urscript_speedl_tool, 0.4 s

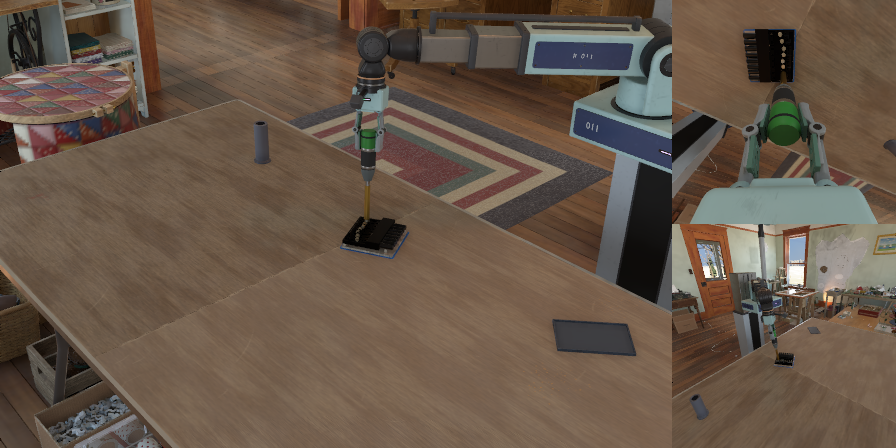R 70 823 1782, -3 99 -13, -94 2 33, 35. Base. Camera 1040, 0 50 86, 100 1 0

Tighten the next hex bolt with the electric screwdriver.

speedl(in_tool([-0.006, -0.001, 0.012, -0.01, 0.03, 0.00]), a=5)
rq_move(201)
set_base([0.000, 0.000, 0.000])
